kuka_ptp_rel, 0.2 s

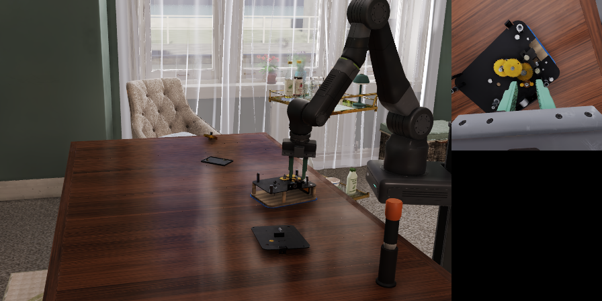R joints -30 38 104 -6 40 -50, 453 140 848, 1 -7 -100, -100 8 -2, 32. Torso joints 435. Base. Camera 583 1813 1403, 7 -96 -27, -100 -7 1

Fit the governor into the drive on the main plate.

PTP_REL {A1 0.05, A2 0.67, A3 0.09, A4 -0.10, A5 -0.76, A6 0.08}
